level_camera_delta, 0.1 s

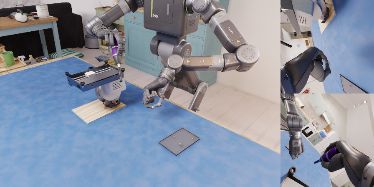R -99 326 925, 20 73 -66, 61 -61 -50, 28, tips 17 26 125, 24 70 125, 6 69 125, -10 43 56, -22 42 51. L 56 536 825, 2 69 -72, 98 -14 -11, 0, tips 18 -40 105, 19 -53 107, 7 -44 66, -10 -42 59, -21 -41 53. Base. Camera 621, 0 49 87, 100 0 0

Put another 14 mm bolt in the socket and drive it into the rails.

R540499503530493505485t502532488i498484495m499483492r500500500l500500500 L487487542477512511500t500499500i500502498m500500500r500500500l500500500 B500500500
